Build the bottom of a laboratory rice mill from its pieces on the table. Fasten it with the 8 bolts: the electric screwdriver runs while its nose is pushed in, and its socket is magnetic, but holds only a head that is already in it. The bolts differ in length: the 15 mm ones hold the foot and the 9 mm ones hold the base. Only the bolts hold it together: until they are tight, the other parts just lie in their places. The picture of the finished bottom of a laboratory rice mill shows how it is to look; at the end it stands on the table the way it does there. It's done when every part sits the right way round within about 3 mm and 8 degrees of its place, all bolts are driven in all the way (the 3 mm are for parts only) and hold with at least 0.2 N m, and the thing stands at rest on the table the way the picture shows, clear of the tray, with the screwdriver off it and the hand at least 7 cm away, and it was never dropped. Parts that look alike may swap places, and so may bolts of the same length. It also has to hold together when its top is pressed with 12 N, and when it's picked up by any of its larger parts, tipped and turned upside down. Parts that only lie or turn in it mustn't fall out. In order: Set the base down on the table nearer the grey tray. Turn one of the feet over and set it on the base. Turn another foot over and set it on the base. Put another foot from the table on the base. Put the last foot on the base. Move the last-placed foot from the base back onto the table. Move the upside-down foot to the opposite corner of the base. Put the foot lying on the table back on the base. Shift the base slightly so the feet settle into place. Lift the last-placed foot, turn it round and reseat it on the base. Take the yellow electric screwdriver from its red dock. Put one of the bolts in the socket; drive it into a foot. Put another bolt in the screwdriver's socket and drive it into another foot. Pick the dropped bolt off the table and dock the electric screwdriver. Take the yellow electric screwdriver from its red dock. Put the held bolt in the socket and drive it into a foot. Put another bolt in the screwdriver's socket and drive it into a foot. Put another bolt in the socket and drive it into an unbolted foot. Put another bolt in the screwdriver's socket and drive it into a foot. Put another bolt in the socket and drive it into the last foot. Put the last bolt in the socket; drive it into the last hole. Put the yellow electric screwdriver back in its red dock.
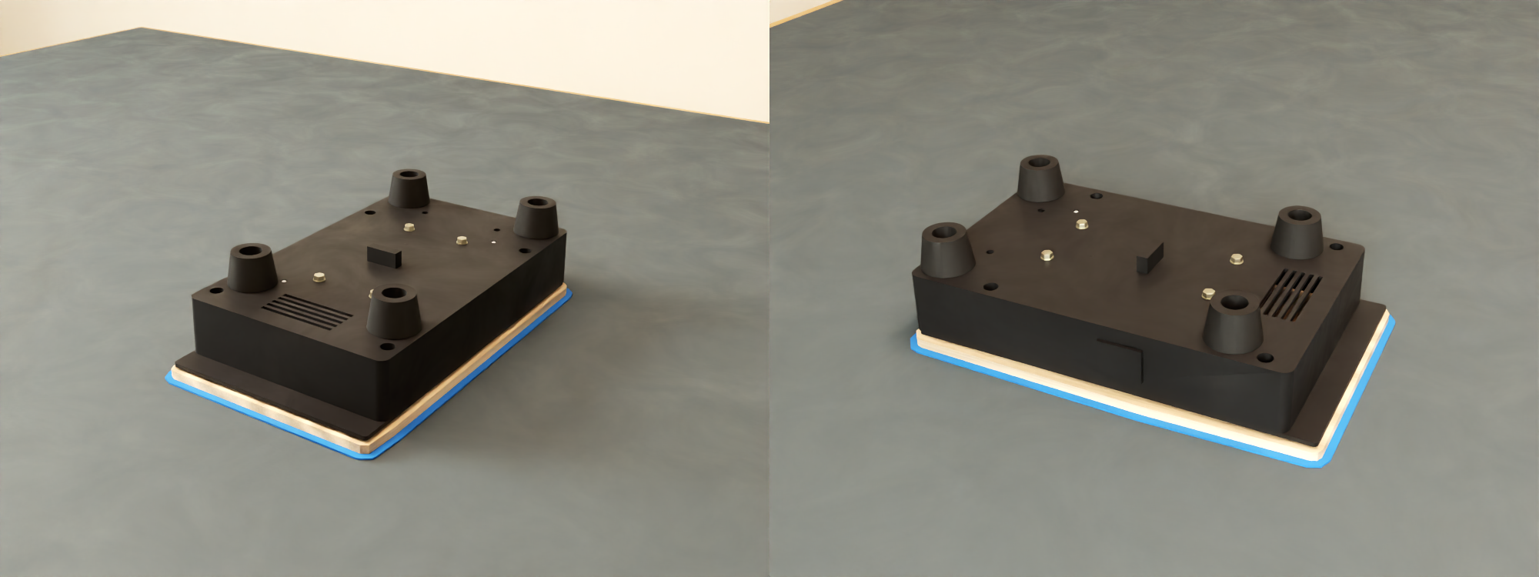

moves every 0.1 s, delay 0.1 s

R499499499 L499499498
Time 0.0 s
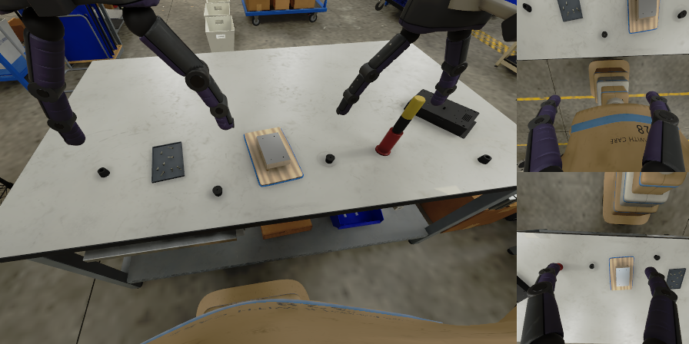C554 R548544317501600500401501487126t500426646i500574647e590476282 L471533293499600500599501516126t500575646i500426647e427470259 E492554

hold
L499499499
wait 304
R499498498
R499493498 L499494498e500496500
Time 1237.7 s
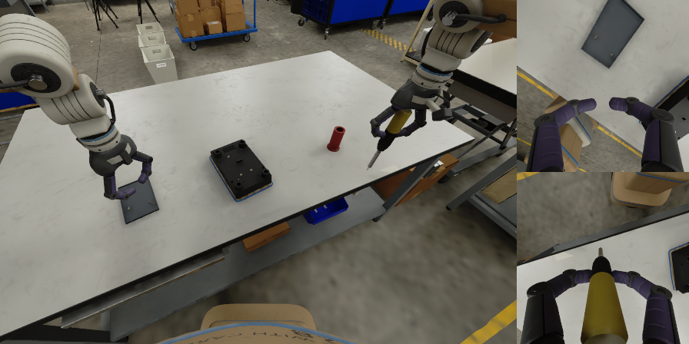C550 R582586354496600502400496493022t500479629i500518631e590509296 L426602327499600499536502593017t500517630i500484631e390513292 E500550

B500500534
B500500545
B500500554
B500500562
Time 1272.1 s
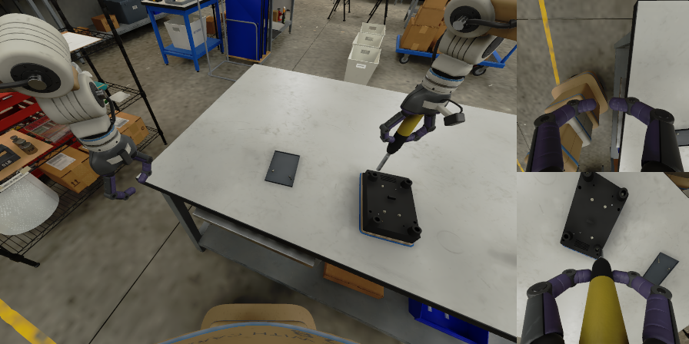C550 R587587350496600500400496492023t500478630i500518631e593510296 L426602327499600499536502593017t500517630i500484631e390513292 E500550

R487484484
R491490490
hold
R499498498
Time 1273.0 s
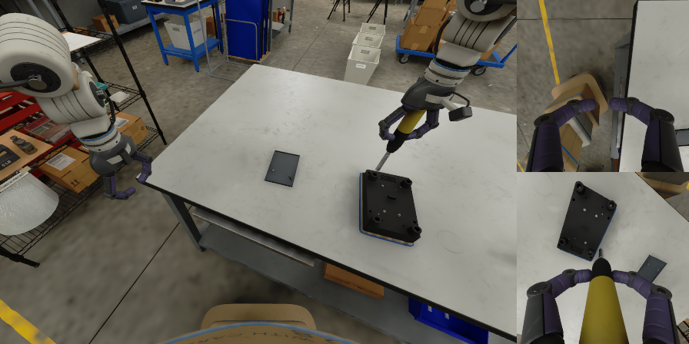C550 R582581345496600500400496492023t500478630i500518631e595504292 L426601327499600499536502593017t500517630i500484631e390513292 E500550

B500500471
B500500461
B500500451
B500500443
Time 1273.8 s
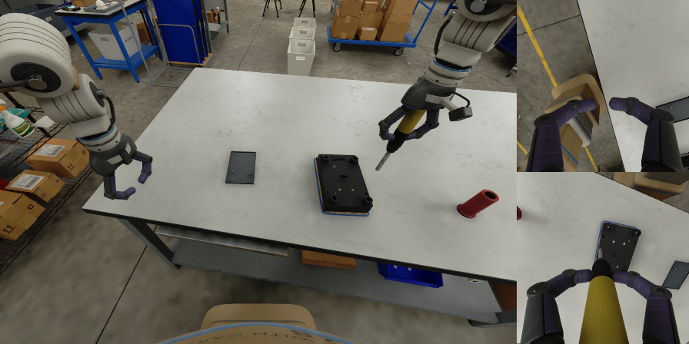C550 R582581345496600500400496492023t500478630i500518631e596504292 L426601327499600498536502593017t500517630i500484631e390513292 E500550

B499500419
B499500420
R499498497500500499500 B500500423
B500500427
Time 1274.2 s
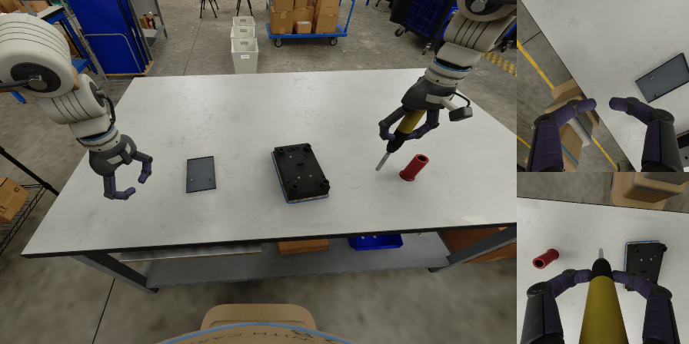C550 R582581345496600500400496492023t500478630i500518631e596504292 L426601327499600498536502593017t500517630i500484631e390513292 E500550

B500500431
R500498498 B500500438
B500500444
B500500453
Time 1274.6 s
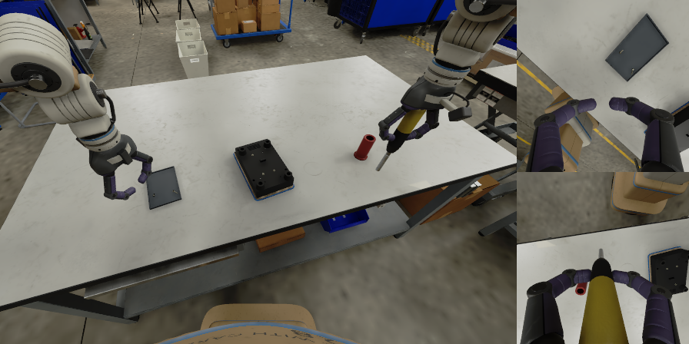C550 R582582345497600499400497492023t500478630i500518631e595504292 L426601327499600498536502593017t500517630i500484631e390513292 E500550

B500500463
B500500474
B500500485
hold
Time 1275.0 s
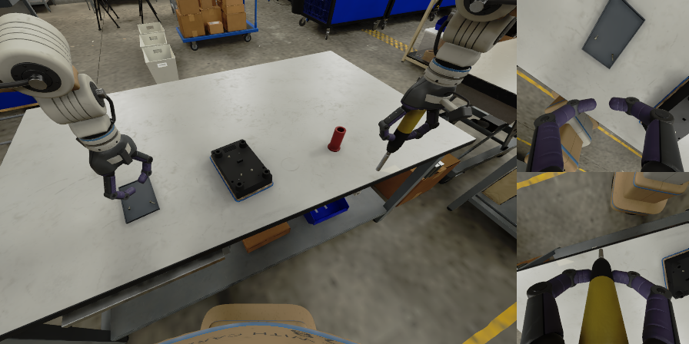C550 R582582345497600499400497492023t500478630i500518631e595504292 L426601327499600498536502593017t500517630i500484631e390513292 E500550

hold
hold
hold
hold
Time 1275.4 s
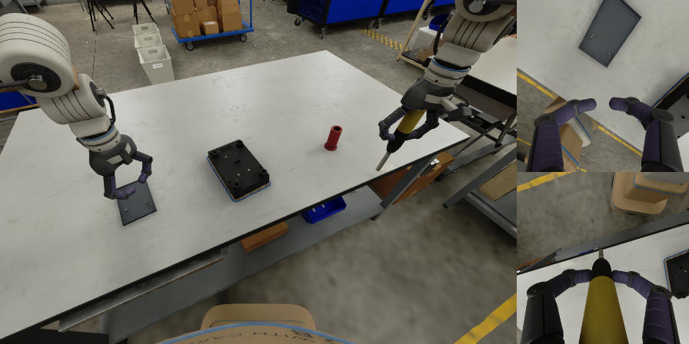C550 R582581345497600499400497492023t500478630i500518631e595504292 L426601327499600499536502593017t500517630i500484631e390513292 E500550

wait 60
R499498498 L499499499
R496498498500501502500 L495503500500504500500
R491498497500502506500 L489507501500508500500
R484498495499503511500 L480514503500515500500
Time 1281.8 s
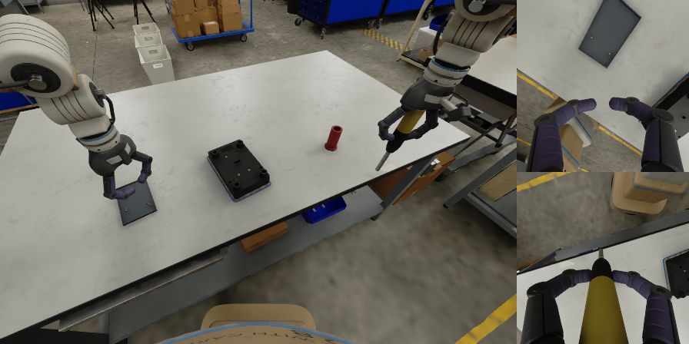C550 R581581345496600499400496492023t500478630i500518631e595504292 L425602327499600498539502592017t500517630i500484631e390513292 E500550

R476498494499505515500 L471521505501521500500
R469499493500506519500 L466525506501524500500
R464499492500507523500 L464526507501526500500
R462501490500508525500 L465526506501527500500e490519497
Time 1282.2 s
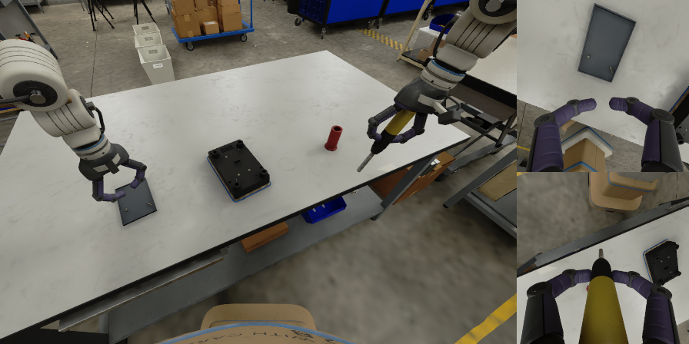C550 R571582344475597500403475499023t500478630i500518631e603508290 L414611329499600499563502578017t500517630i500484631e385518290 E500550

R462504489501508525500 L468525504501525500500
R462506489502507524500 L474524502501519500500e493522499
R460507489502507524500 L482523501501513500500
R460508488503507524500 L492522500501507500500
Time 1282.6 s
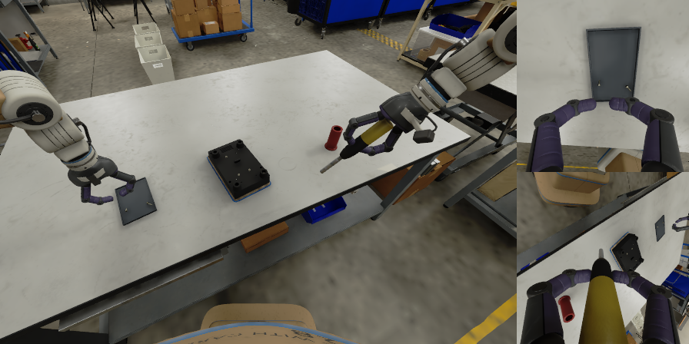C550 R553585340444582506418443508023t500478630i500518631e617522285 L400623332499600499586501551017t500517630i500484631e381527289 E500550

R460511487504507523500 L499520499
R459510488504507523500 L501514500
R458510488504507522500 L501510500
R457511488505507521500 L500505499
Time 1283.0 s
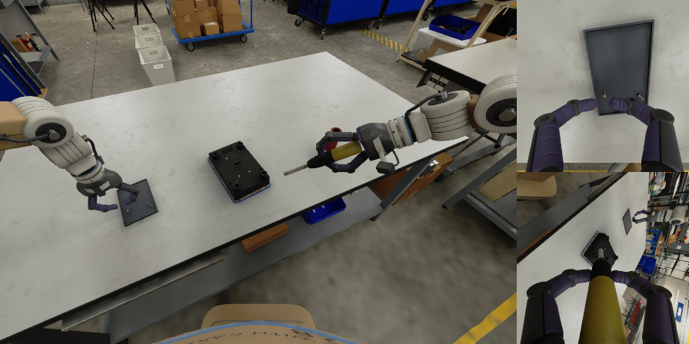C550 R535590337421560516442420512023t500478630i500518631e624539280 L398633333499600499589501546017t500517630i500484631e381534290 E500550

R458511487506507520500
R458513486506507520500e491542500
R460512487506506519500
R458513487506506518500
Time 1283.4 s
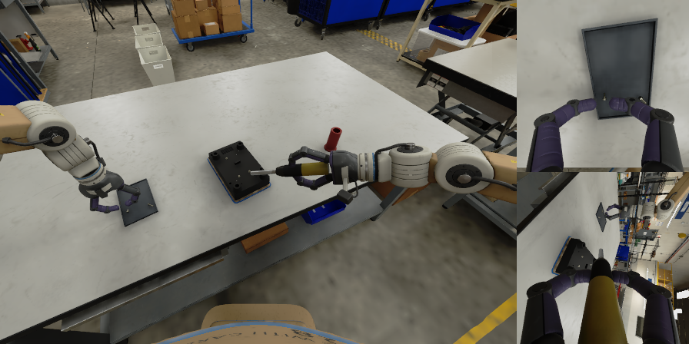C550 R516594333410533528468406510023t500478630i500518631e622554278 L398634333499600500589501546017t500517630i500484631e381534290 E500550

R457511488506506517500
R461512489505505515500
R466510491505505513500
R475506493504504510500
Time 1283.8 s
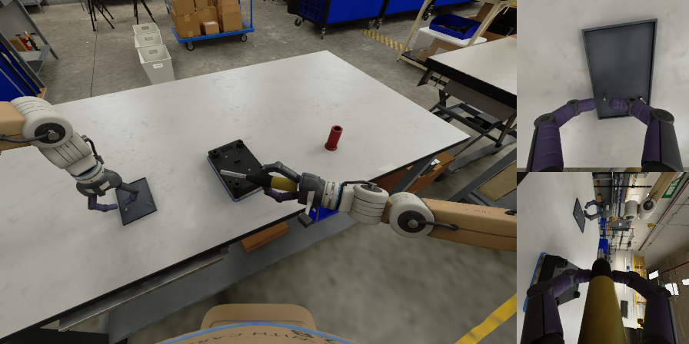C550 R499598329407508537493400504023t500478630i500518631e611573278 L398633333499600500589501546017t500517630i500484631e381533289 E500550

R484503494503503506500
R492500496
hold
R500498499
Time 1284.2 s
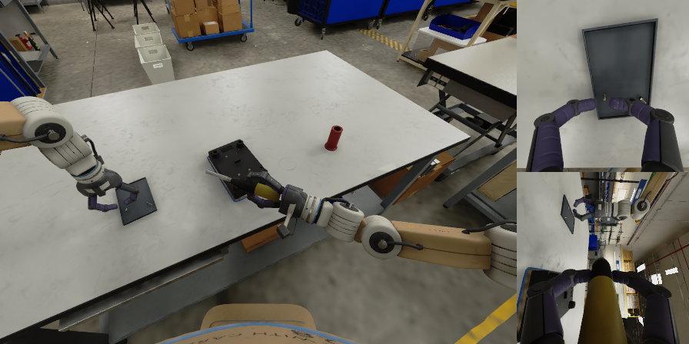C550 R491600327409498541502400500023t500478630i500518631e603582276 L399633333499600500589501546017t500517630i500484631e381533290 E500550

hold
hold
hold
hold
hold
hold
hold
hold
Ri500471480
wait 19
Li500501500
L502500498
L504503497t500499500
L504504497500501500500
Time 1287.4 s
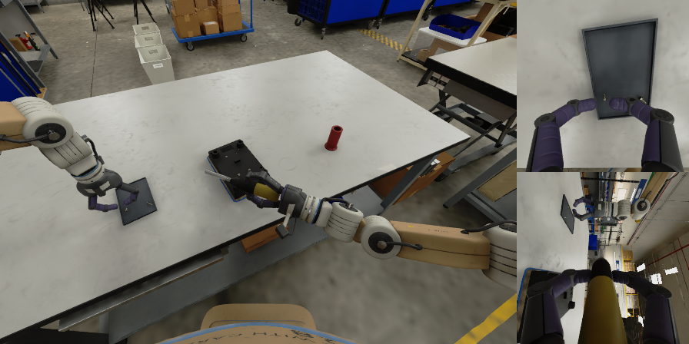C550 R491600327409498541502400500023t500478630i500518631e603582277 L399633333499600500589501546016t500517630i500484631e381533290 E500550

L503503498i500501500e506500505
Re498498502 L503502498500501501500t500499499i500502499
L503503498t500497498i500506497
L502504498500501500500t500499500i500501500
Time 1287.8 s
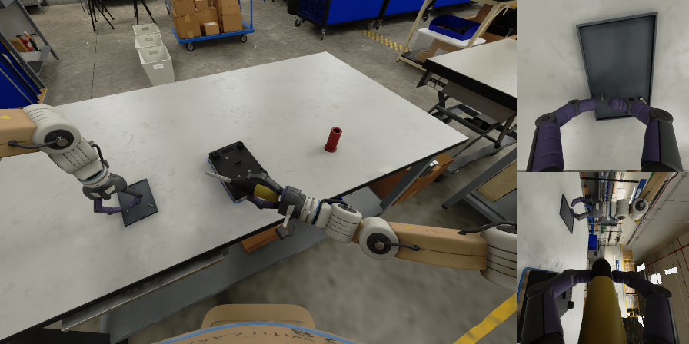C550 R491601327409497541503400499023t500478630i500518631e603582277 L400637333499600500589501545014t500516630i500485630e383536291 E500550

L502501500i500499501
L502502498t500501501
L502502498
L501501499
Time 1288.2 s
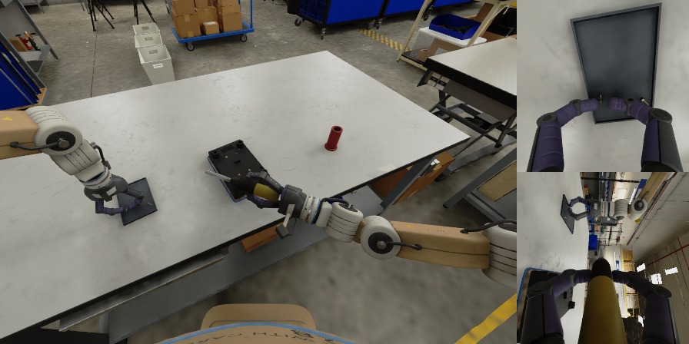C550 R491600327409498541502400500023t500478630i500518631e603582277 L401638332499600499590501544012t500515630i500486630e383536291 E500550

L501501499
L501501499
L501502499
L500498499i500499501
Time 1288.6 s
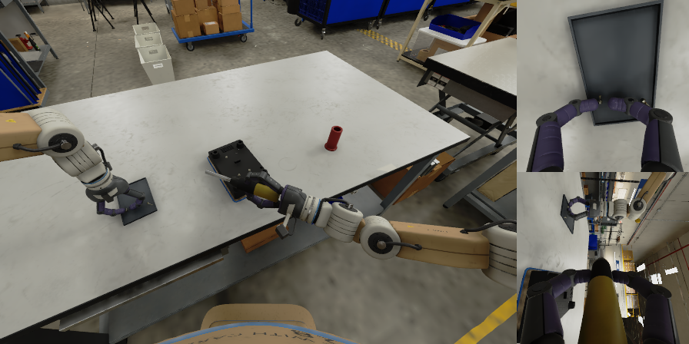C550 R491600327409498541502400500023t500478630i500518631e603582277 L401639332499600499590501544012t500515630i500486630e383537291 E500550

hold
Li500498502
Li500499501
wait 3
Li500498501
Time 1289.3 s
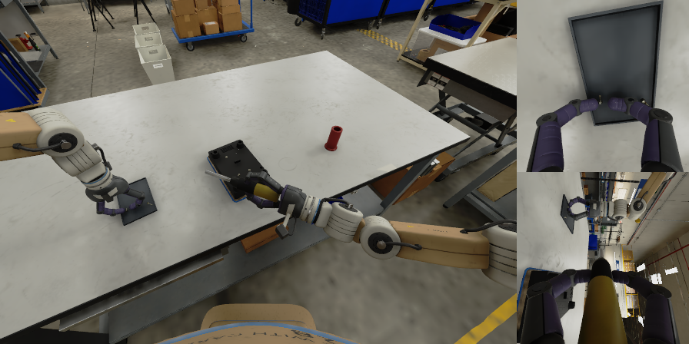C550 R491600327409498541502400500023t500478630i500518631e603582277 L401638332499600499590501544012t500515630i500486630e383537291 E500550

hold
L501498499500496500500
L501498499500492500500
L501498500500487500500i500498501
L502498500500483500500i500499501
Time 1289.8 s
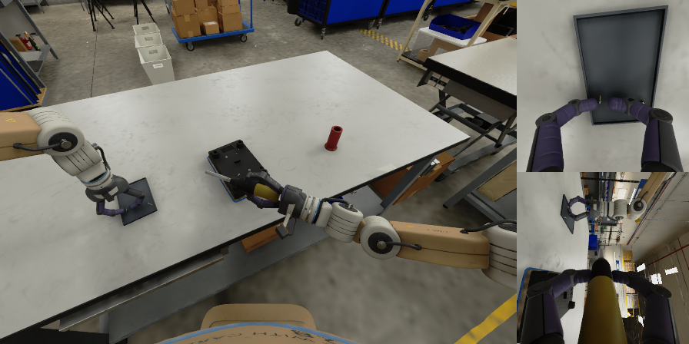C550 R491600327409498541502400500023t500478630i500518631e603582277 L401638332499600499586501551013t500515630i500485631e383537291 E500550

L503498500500482500500
L503498501500482500500
L502498501500482500500i500501500
L502498502500481500500
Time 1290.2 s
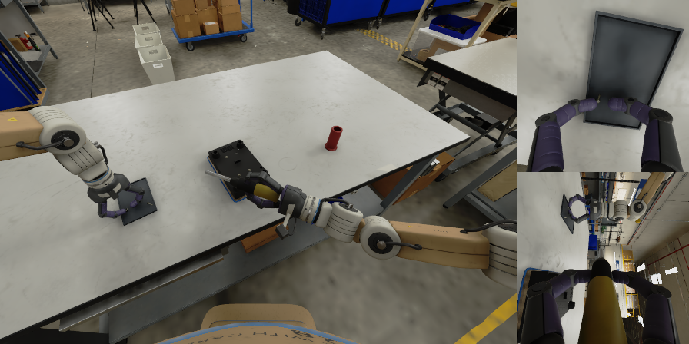C550 R491600327409498541502400500023t500478630i500518631e603582277 L401638333499600499569502572014t500515630i500484631e383538291 E500550

L501499501500482500500i500501499
L502498501500482500500
L501498502500482500500
L501498502500481501500
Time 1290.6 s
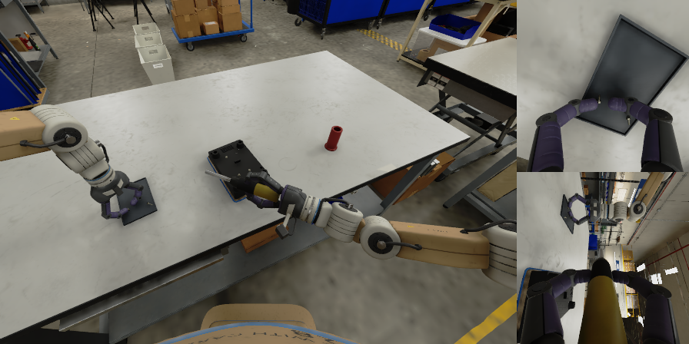C550 R491600327409498541502400500023t500478630i500518631e603582277 L402638334500600498546502589013t500515630i500485631e384539291 E500550

L501498501500482501500
L501498501500482500500
L501499501500482500500
L501499501500481500500
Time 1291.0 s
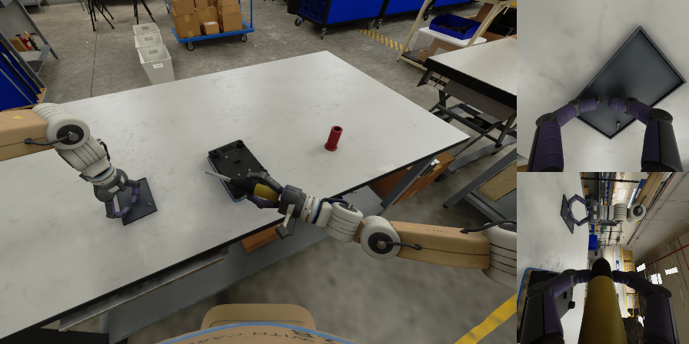C550 R491600327409498541502400500023t500478630i500518631e603582277 L402638335500600498520502598013t500515630i500485630e384541292 E500550

L500498501500482500500
L500498501500484500500
L501496501501488500500
L500493499500494500500t500502500i500498500
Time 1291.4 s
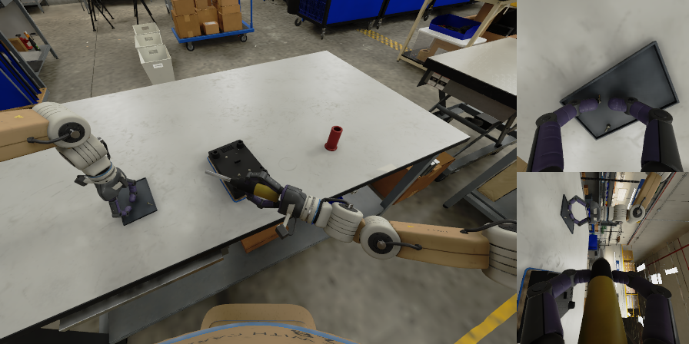C550 R491600327409498541502400500023t500478630i500518631e603582277 L402638336500600498495502600013t500515630i500485630e385542292 E500550

L499489497500502500500
L498487496500509500500
L498488496500511500500
L499491496500509500500
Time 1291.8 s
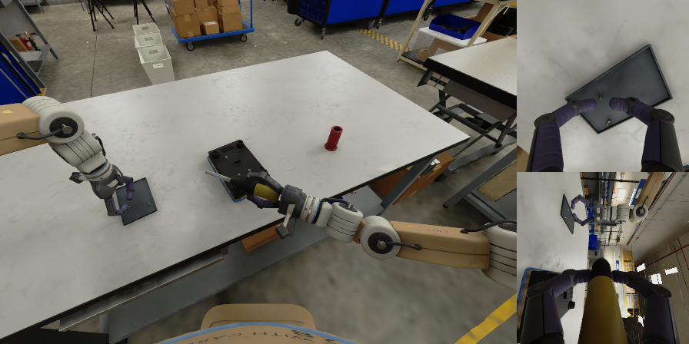C550 R491600327409498541502400500023t500478630i500518631e603582277 L401634335500600498500502600017t500517630i500484631e383540291 E500550

L499494497500505500500
hold
L501499498
hold
hold
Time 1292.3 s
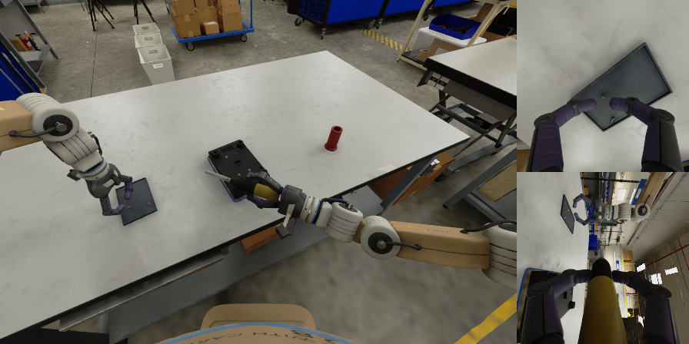C550 R491600327409498541502400500023t500478630i500518631e603582277 L400633334500600498506502600017t500517630i500484631e382539290 E500550

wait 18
Lt500499500i500501500
L501500499t500496499i500504498
L501502499t500493497i500509495
L501505498500499501500t500489494i500516491
L500507498500498501500t500486491i500520487
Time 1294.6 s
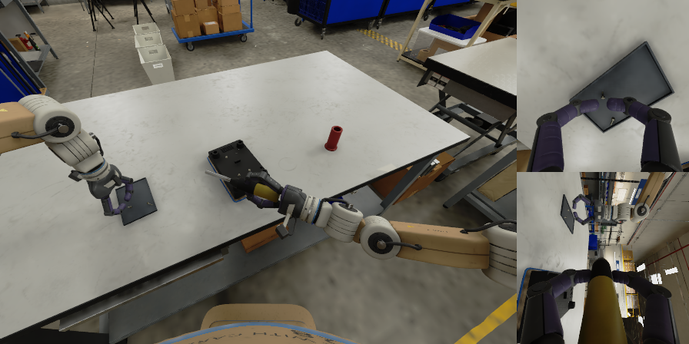C550 R491600327409498541502400500023t500478630i500518631e603582277 L401634334500600498506502600006t500512628i500489627e383539290 E500550

L500507499t500490495i500514493
L500506499501499500500t500506505i500493506
L501504499
L501502499
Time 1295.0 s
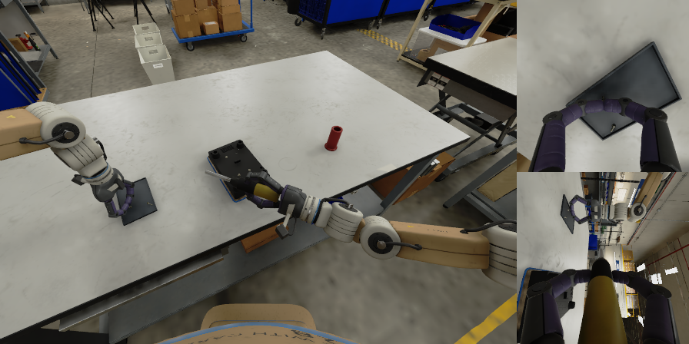C550 R491600327409498541502400500023t500478630i500518631e603582277 L400637334500600498504502600000t500509628i500493628e383541291 E500550

Lt500502501
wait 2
Ri500472481
hold
L500499499
L500501499
L501501498
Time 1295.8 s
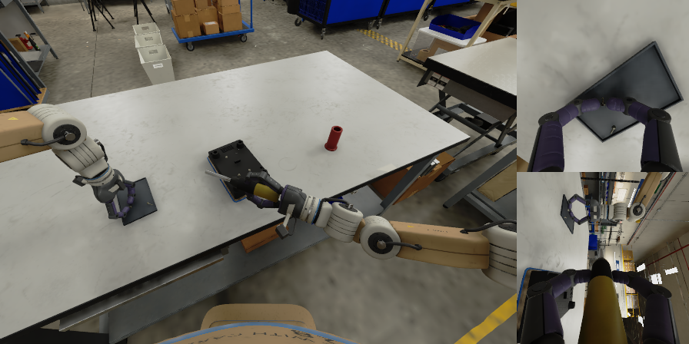C550 R491600327409498541502400500023t500478630i500518631e603582277 L400638334500600499504501600009t500513630i500488631e383542291 E500550

L501501498
L501501499
L501501499
hold
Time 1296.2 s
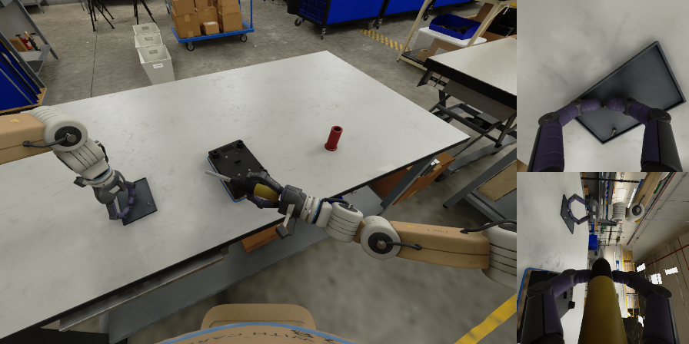C550 R491600327409498541502400500023t500478630i500518631e603582277 L400639334500600499504501600008t500513630i500488630e384543291 E500550

hold
L500501499t500498500i500503499
Lt500496498i500506497
Lt500496498i500506497
Lt500497499i500505498
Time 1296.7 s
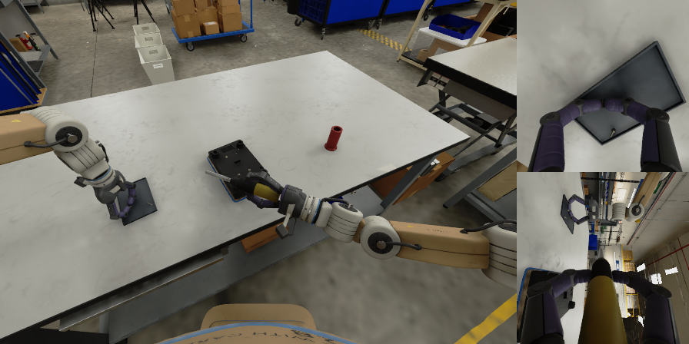C550 R491600327409498541502400500023t500478630i500518631e603582277 L400640334500600499504501600002t500510628i500492628e384543291 E500550

L501500498t500498500
hold
L501500498t500498500i500503499
hold
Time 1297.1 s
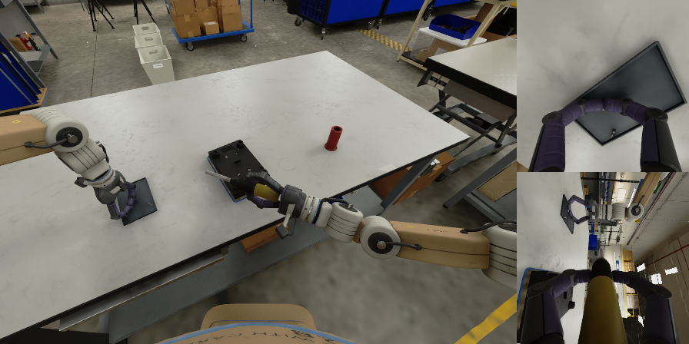C550 R491600327409498541502400500023t500478630i500518631e603582277 L400640334500600499504501600000t500508627i500493628e384543291 E500550

L501501498t500498500
hold
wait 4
Li500504499
L501500498t500494498i500509496
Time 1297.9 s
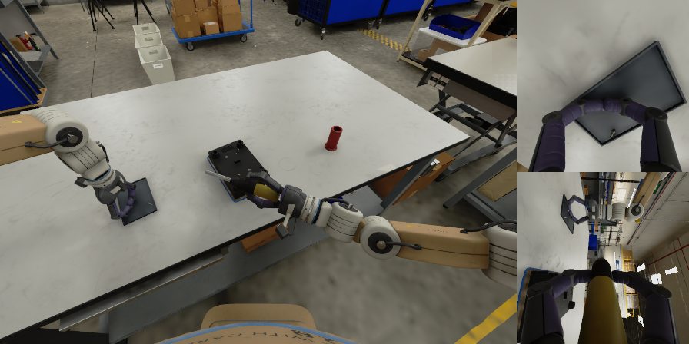C550 R491600327409498541502400500023t500478630i500518631e603582277 L400640335500600499504501600000t500508627i500493628e384543291 E500550

L500499498t500490495i500515491
L500497498
Rt500520486 L501495498t500489494i500516490
L501491499i500516489
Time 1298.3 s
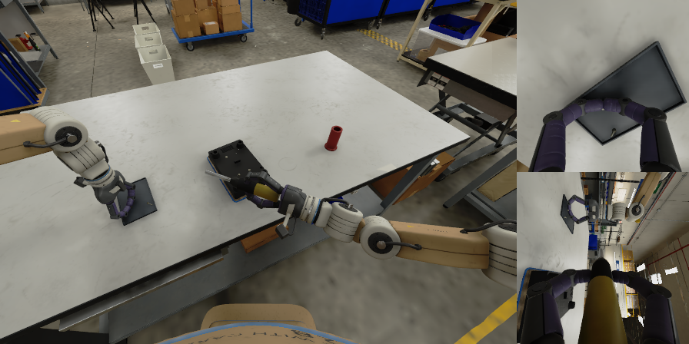C550 R491600327409498541502400500023t500478630i500518631e603582277 L400639334500600499504501600000t500507628i500493629e384543291 E500550

L501487499
L500484499i500517488
L500484499
L501489499
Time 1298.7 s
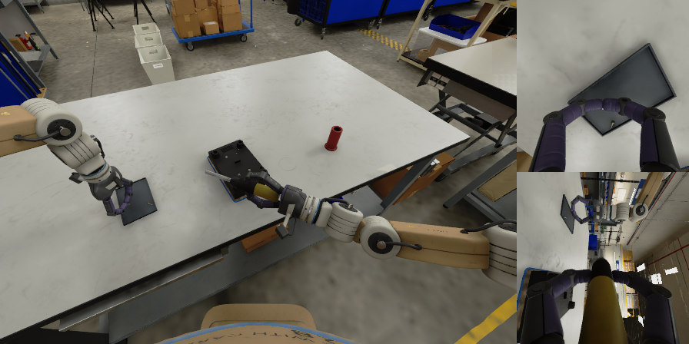C550 R491600327409498541502400500023t500478630i500518631e603582277 L400634334500600499504501600000t500507629i500493629e383540290 E500550

hold
hold
hold
hold
hold
hold
Li500517487
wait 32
Lt500491494
hold
hold
hold
hold
hold
hold
hold
hold
hold
hold
hold
hold
hold
hold
Li500517486
hold
hold
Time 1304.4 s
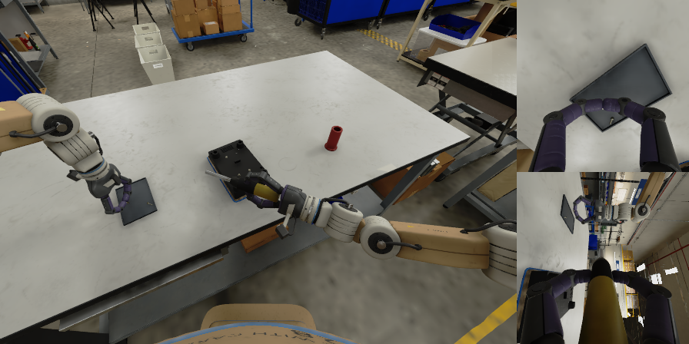C550 R491600327409498541502400500023t500478630i500518631e603582277 L400633334500600499504501600000t500507629i500493629e382539290 E500550

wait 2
R498498500 L501496498
R494498502 L501493498
R489498504 L502489499
R486498505 L504485500
R485498505 L509481501500502500500e506487505
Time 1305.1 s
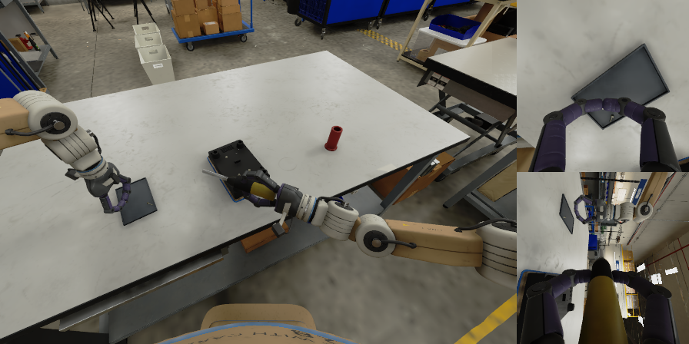C550 R488600328409498541502400500023t500478630i500518631e600582278 L401631334500600499504501600000t500507629i500493629e382538290 E500550

R485497505 L516478503500504500500
R488497504 L526477504500505500500e517481512
R491499503500500500500e491504506 L533479505499506500500
R495498502 L538477507500508500500e526480516
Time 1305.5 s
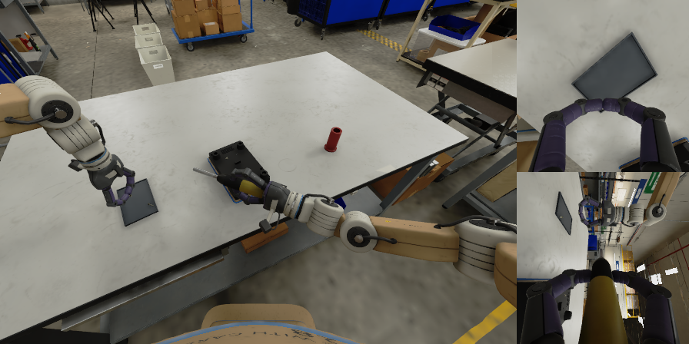C550 R482603331409498541502400500023t500478630i500518631e594584280 L407625336500600499509501600000t500507629i500493629e385534292 E500550

R498500500i500471481e499507506 L539479505499508500500e529478515
R499495500 L539475507500508500500
L537479505500508500500
L538478507500508500500e533483511
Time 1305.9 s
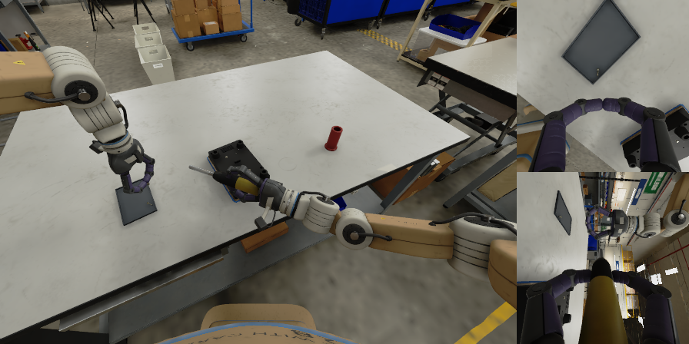C550 R480600332409497541503400500023t500478630i500518631e592584281 L423613339499600499521502598000t500507629i500493629e396523298 E500550

L537480508500508500500
L534481508500507500500
L531483507500506500500
L523487504500505499500
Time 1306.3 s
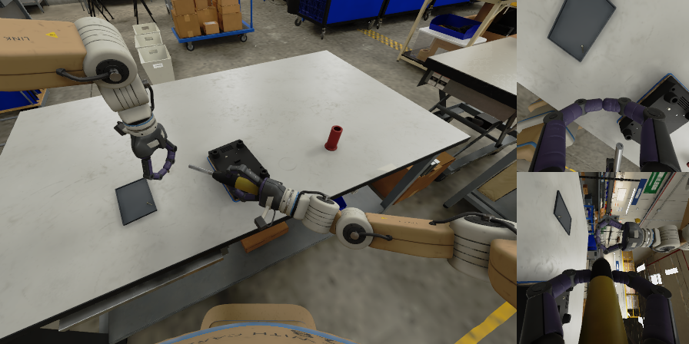C550 R480600332409497541503400499023t500478630i500518631e592584281 L439605343499600499532501595000t500507629i500493629e409517302 E500550

L515491502
L507495500500501500500
Rt500520487
hold
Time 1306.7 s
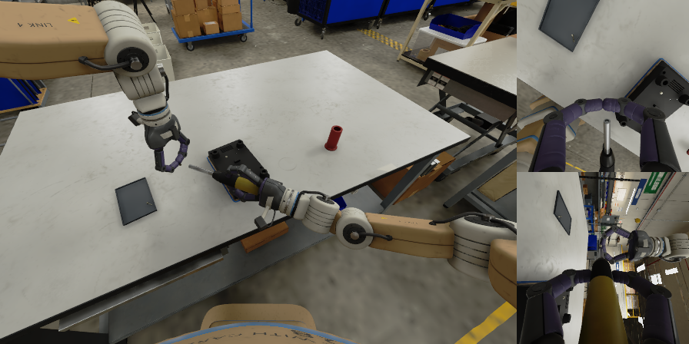C550 R480600332409497541503400499023t500478630i500518631e592584281 L446601344499600499536502593000t500507629i500493629e416515303 E500550

hold
hold
hold
Li500518486
hold
hold
hold
hold
hold
hold
hold
hold
hold
hold
hold
hold
hold
hold
hold
hold
hold
hold
Lt500491495
hold
Li500518485
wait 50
R500498499499500500500 L501499498
R500498499497500501500 L502499498t500492495
R500498499494500502500 L504499497
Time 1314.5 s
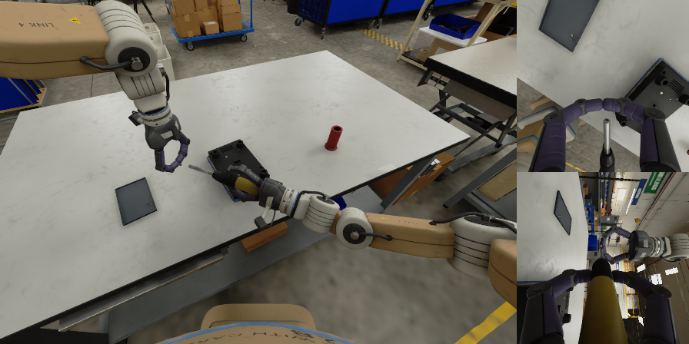C550 R480600332409498541503400500023t500478630i500518631e592583281 L446601344499600499536502593000t500507629i500493630e416515303 E500550

R500498499492500502500 L504498497i500518484
R500497499490500503500 L503498497
R500497499488500504500 L502499498
R500498500487500504500
